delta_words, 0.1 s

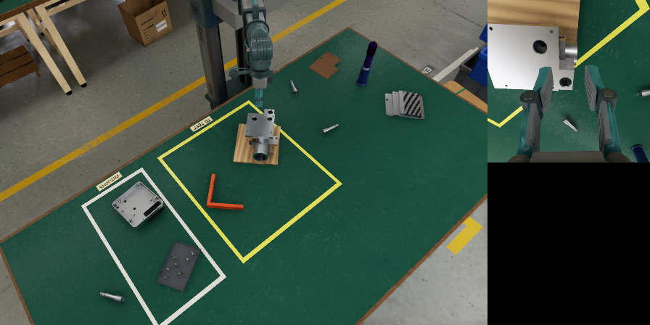R 9 1004 937, -4 100 -1, 3 1 100, 36. Base. Camera 1185, -4 84 55, 100 5 0

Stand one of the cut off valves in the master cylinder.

R right 62 down 27 near 12 ccw 8
